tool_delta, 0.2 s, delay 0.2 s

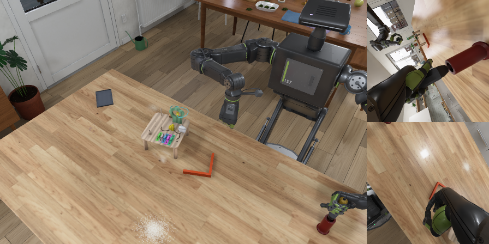R 205 921 909, 14 86 48, -25 50 -83, 0, tips 17 39 106, 19 51 108, 6 43 70, -10 41 62, -22 40 56. L 496 970 467, -74 31 -60, 61 -7 -79, 0, tips 65 -96 79, 21 -30 72, 5 -27 61, -11 -27 54, -27 -32 60. Base. Camera 1890, -1 71 70, 100 2 0

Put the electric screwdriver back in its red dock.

R500500500t500502499i500500499m500500501r500500500l500500500 L507499503500501500500t498500501i499499497m500498499r500498497l500499498 B500500500
